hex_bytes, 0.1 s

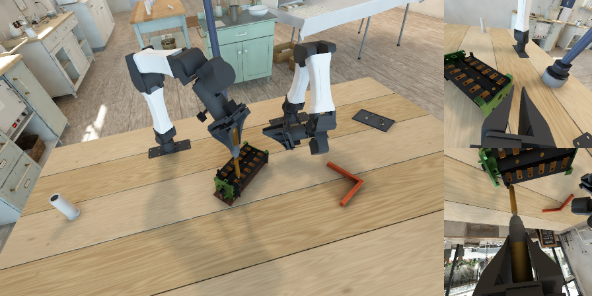R -12 433 444, 50 77 -40, 63 0 77, 30. L 110 555 631, -94 32 14, 16 4 99, 16. Camera 682, -8 70 71, 99 11 0

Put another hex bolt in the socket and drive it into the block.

8137FA81D800800800AAE800800800800800800CAF
